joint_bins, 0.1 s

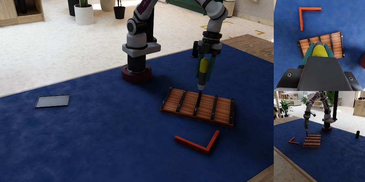R joints -10 30 86 -33 72 65, 454 27 201, 8 -19 -98, -94 -35 -1, 33. Camera 1036 -634 653, -72 45 -53, 52 85 1

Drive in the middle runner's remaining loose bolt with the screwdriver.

128 127 130 128 126 129 73
